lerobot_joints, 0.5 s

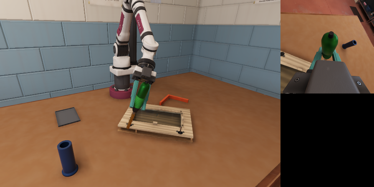R joints 6 25 118 -95 31 85, 463 -155 168, 48 -50 -72, -42 -85 31, 31. Camera 873 -397 426, -78 48 -40, 52 86 2
{"j1.pos": 5.6, "j2.pos": 25.3, "j3.pos": 117.5, "j4.pos": -95.3, "j5.pos": 31.1, "j6.pos": 84.9, "grip.pos": 39}

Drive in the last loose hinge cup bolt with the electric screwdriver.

{"j1.pos": 27.6, "j2.pos": 19.8, "j3.pos": 120.6, "j4.pos": -98.8, "j5.pos": -17.0, "j6.pos": 88.4, "grip.pos": 0}
